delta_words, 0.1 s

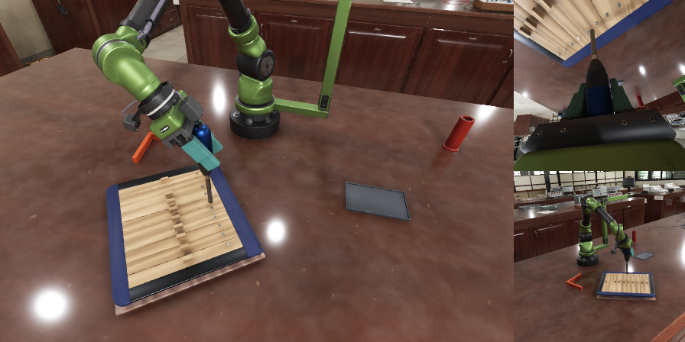R -79 331 424, 58 82 0, 1 0 100, 40. Camera 508, 2 66 75, 100 -2 0

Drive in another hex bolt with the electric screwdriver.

R right 3 down 1 near 10 tipaway 0 close 10
